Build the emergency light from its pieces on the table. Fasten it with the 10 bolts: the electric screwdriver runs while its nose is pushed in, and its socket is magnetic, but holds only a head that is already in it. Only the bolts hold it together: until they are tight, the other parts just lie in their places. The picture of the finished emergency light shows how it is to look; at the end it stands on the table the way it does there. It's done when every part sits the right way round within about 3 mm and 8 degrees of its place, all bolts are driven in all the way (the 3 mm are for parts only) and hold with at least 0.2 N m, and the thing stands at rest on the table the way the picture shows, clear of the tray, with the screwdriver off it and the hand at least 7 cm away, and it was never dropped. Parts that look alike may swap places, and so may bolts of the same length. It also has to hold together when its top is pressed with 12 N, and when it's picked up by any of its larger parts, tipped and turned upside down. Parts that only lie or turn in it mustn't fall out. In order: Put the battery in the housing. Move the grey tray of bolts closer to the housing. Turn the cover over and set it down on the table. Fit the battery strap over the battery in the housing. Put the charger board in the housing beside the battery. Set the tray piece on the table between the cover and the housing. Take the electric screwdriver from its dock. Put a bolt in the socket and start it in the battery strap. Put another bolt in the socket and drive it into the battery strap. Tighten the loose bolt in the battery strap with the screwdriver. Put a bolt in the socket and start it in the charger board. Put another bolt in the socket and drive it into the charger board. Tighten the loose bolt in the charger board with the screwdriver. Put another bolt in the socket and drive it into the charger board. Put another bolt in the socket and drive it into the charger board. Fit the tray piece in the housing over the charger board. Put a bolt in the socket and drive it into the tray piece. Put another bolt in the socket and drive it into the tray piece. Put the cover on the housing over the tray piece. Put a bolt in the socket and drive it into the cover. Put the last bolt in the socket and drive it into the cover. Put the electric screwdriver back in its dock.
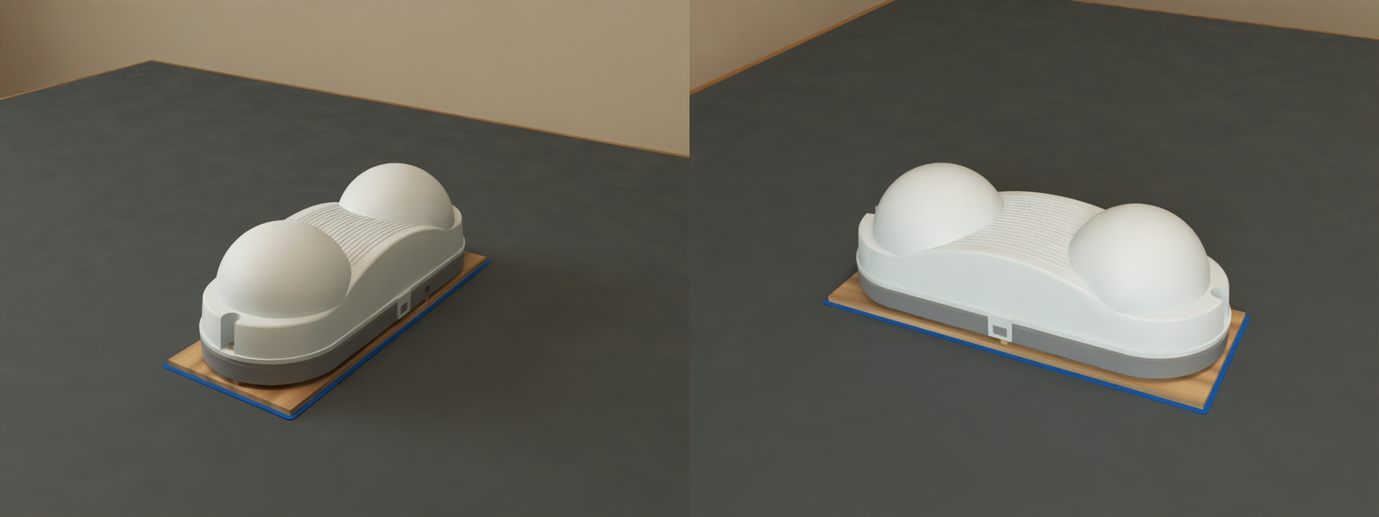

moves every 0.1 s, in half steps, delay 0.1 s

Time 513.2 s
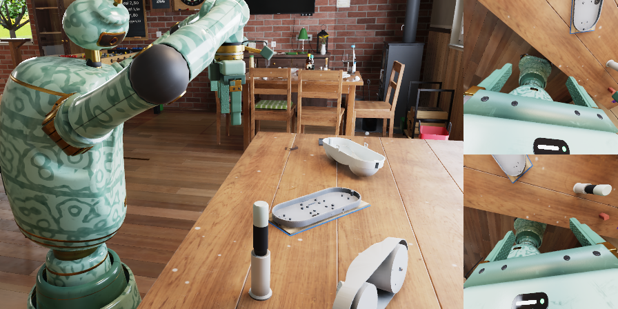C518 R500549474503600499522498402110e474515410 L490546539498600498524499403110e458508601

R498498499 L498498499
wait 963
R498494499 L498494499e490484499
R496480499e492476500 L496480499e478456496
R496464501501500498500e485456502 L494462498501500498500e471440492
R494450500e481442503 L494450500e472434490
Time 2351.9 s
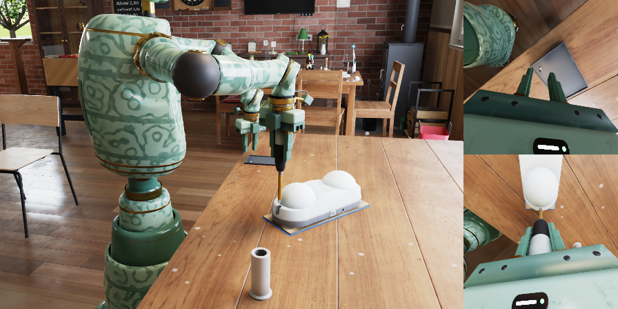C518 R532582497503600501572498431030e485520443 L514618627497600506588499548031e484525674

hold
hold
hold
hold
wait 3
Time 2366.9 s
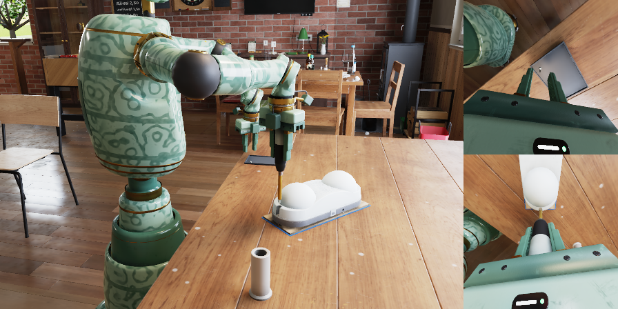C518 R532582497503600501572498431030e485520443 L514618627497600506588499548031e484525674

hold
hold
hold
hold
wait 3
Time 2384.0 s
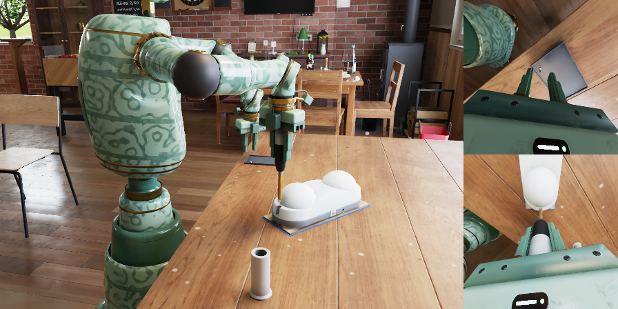C518 R532582497503600501572498431030e485520443 L514618627497600506588499548031e484525674

hold
hold
hold
hold
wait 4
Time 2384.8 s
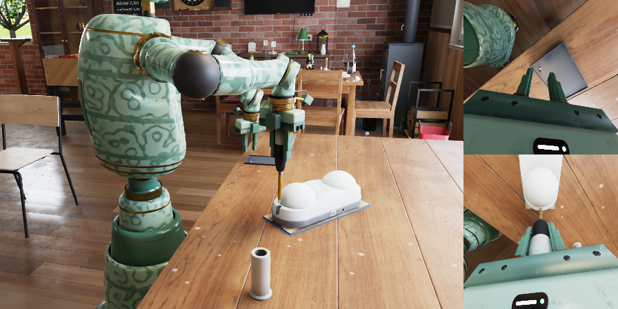C518 R532582497503600501572498431030e485520443 L514618627497600506588499548031e484525674

hold
hold
hold
hold
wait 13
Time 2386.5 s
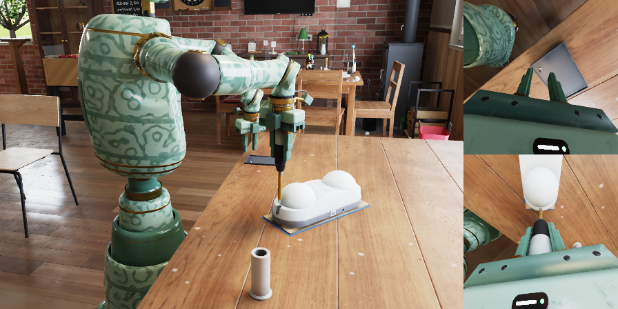C518 R532582497503600501572498431030e485520443 L514618627497600506588499548031e484525674

hold
hold
hold
hold
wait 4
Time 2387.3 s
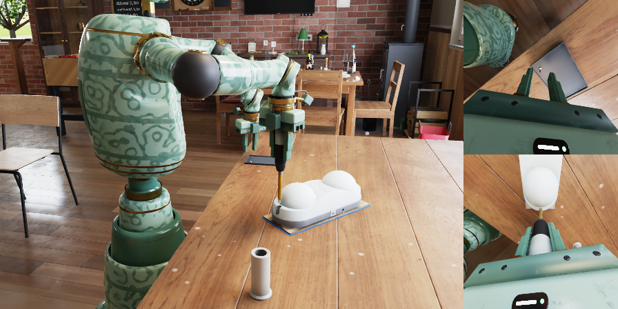C518 R532582497503600501572498431030e485520443 L514618627497600506588499548031e484525674

hold
hold
hold
hold
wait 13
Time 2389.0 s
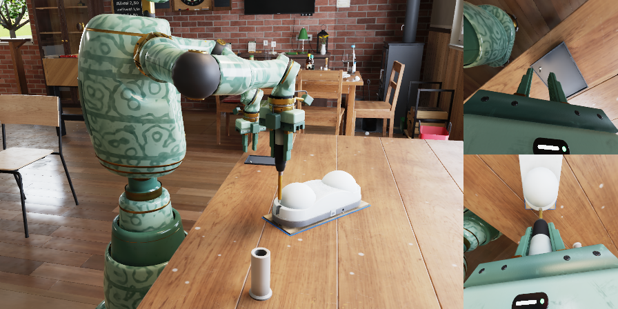C518 R532582497503600501572498431030e485520443 L514618627497600506588499548031e484525674

hold
hold
hold
hold
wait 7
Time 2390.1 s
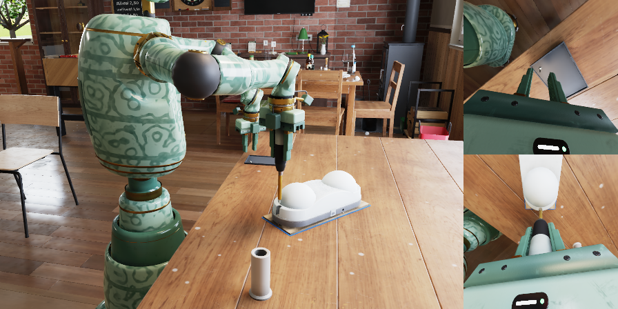C518 R532582497503600501572498431030e485520443 L514618627497600506588499548031e484525674

hold
hold
hold
hold
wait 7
